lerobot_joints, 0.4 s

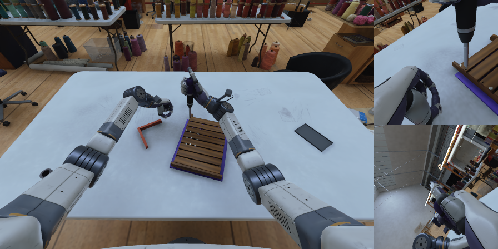R joints 38 1 -18 54 127 -52 -17, 669 38 261, -19 94 27, 96 13 23, 0, tips 65 97 78, 21 40 81, 5 39 78, -11 37 74, -29 45 71. L joints 48 12 -30 53 58 -62 -14, 692 93 54, -17 -30 -94, -87 50 0, 0, tips 18 -41 106, 20 -52 107, 7 -45 62, -10 -43 56, -22 -42 51. Torso joints 700. Base. Head 0 49. Camera 128 0 648, 65 0 -76, 0 -100 0
{"right_j1.pos": 38.5, "right_j2.pos": 1.1, "right_j3.pos": -17.6, "right_j4.pos": 53.9, "right_j5.pos": 127.5, "right_j6.pos": -52.3, "right_j7.pos": -17.5, "right_grip.pos": 0, "right_thumb_x.pos": 65.2, "right_thumb_y.pos": 96.6, "right_thumb_z.pos": 77.6, "right_index_x.pos": 21.1, "right_index_y.pos": 40.4, "right_index_z.pos": 81.1, "right_middle_x.pos": 5.1, "right_middle_y.pos": 39.2, "right_middle_z.pos": 77.9, "right_ring_x.pos": -11.3, "right_ring_y.pos": 37.1, "right_ring_z.pos": 73.8, "right_little_x.pos": -29.0, "right_little_y.pos": 44.6, "right_little_z.pos": 70.8, "left_j1.pos": 47.7, "left_j2.pos": 12.4, "left_j3.pos": -29.7, "left_j4.pos": 53.1, "left_j5.pos": 57.7, "left_j6.pos": -62.3, "left_j7.pos": -14.4, "left_grip.pos": 0, "left_thumb_x.pos": 18.0, "left_thumb_y.pos": -41.4, "left_thumb_z.pos": 105.6, "left_index_x.pos": 19.6, "left_index_y.pos": -52.5, "left_index_z.pos": 107.4, "left_middle_x.pos": 6.8, "left_middle_y.pos": -45.1, "left_middle_z.pos": 62.5, "left_ring_x.pos": -9.8, "left_ring_y.pos": -43.4, "left_ring_z.pos": 55.7, "left_little_x.pos": -21.7, "left_little_y.pos": -41.6, "left_little_z.pos": 50.7, "t1.pos": 700.1, "forward.pos": 0.0, "left.pos": 0.0, "turn_left.pos": 0.0, "pan.pos": 0.1, "tilt.pos": 49.4}

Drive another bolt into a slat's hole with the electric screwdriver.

{"right_j1.pos": 38.4, "right_j2.pos": 0.8, "right_j3.pos": -17.4, "right_j4.pos": 53.1, "right_j5.pos": 127.4, "right_j6.pos": -52.7, "right_j7.pos": -18.3, "right_grip.pos": 0, "right_thumb_x.pos": 64.2, "right_thumb_y.pos": 95.7, "right_thumb_z.pos": 79.7, "right_index_x.pos": 21.2, "right_index_y.pos": 40.3, "right_index_z.pos": 76.9, "right_middle_x.pos": 5.1, "right_middle_y.pos": 40.9, "right_middle_z.pos": 72.0, "right_ring_x.pos": -11.6, "right_ring_y.pos": 38.9, "right_ring_z.pos": 68.2, "right_little_x.pos": -29.0, "right_little_y.pos": 44.5, "right_little_z.pos": 69.4, "left_j1.pos": 47.7, "left_j2.pos": 12.5, "left_j3.pos": -29.7, "left_j4.pos": 53.2, "left_j5.pos": 57.7, "left_j6.pos": -62.3, "left_j7.pos": -14.4, "left_grip.pos": 0, "left_thumb_x.pos": 18.8, "left_thumb_y.pos": -46.3, "left_thumb_z.pos": 103.1, "left_index_x.pos": 20.1, "left_index_y.pos": -47.8, "left_index_z.pos": 105.0, "left_middle_x.pos": 6.8, "left_middle_y.pos": -45.1, "left_middle_z.pos": 62.4, "left_ring_x.pos": -9.9, "left_ring_y.pos": -43.0, "left_ring_z.pos": 55.7, "left_little_x.pos": -21.3, "left_little_y.pos": -41.3, "left_little_z.pos": 51.1, "t1.pos": 700.2, "forward.pos": 0.0, "left.pos": 0.2, "turn_left.pos": 0.0, "pan.pos": 0.2, "tilt.pos": 49.4}
